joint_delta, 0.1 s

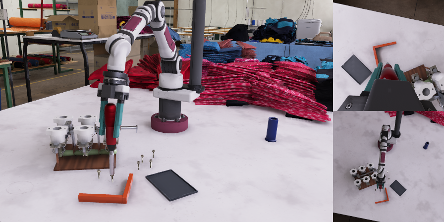R joints -6 40 77 -15 56 -15, 539 54 168, 26 3 -96, 10 -99 0, 35. Camera 1215 547 495, -87 -40 -30, -43 90 3

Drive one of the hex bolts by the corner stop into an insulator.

R500501500501501499490
